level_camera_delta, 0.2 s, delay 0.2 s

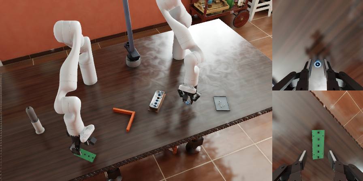R -310 1063 691, 0 100 0, -42 0 -91, 56. L 258 1101 1019, 0 100 0, -90 -1 43, 30. Camera 1132, -3 70 71, 100 4 0

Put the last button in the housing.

R500499500500500500500 L500500500500500500482
